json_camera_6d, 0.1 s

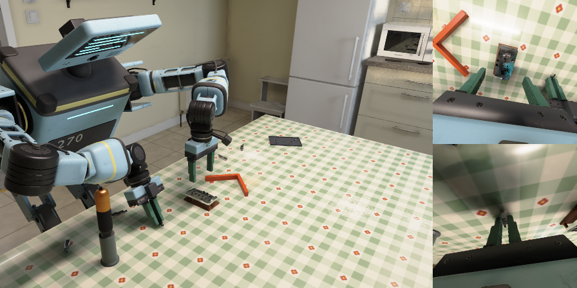R -179 229 1058, 37 92 14, 55 -33 77, 13. L -48 93 1135, -2 91 42, -59 32 -74, 80. Base. Camera 1429, 3 -91 -41
{"right": {"position": [-0.179, 0.229, 1.058], "rotation": [-0.751, 0.207, 0.627, 0.549, -0.331, 0.767], "gripper": 0.013}, "left": {"position": [-0.048, 0.093, 1.135], "rotation": [0.808, 0.262, -0.527, -0.589, 0.324, -0.741], "gripper": 0.080}, "base": [0.000, 0.000, 0.000]}

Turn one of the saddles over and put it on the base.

{"right": {"position": [-0.179, 0.217, 1.054], "rotation": [-0.744, 0.206, 0.635, 0.557, -0.334, 0.761], "gripper": 0.009}, "left": {"position": [-0.050, 0.093, 1.134], "rotation": [0.823, 0.276, -0.497, -0.565, 0.311, -0.764], "gripper": 0.080}, "base": [0.000, 0.000, 0.000]}
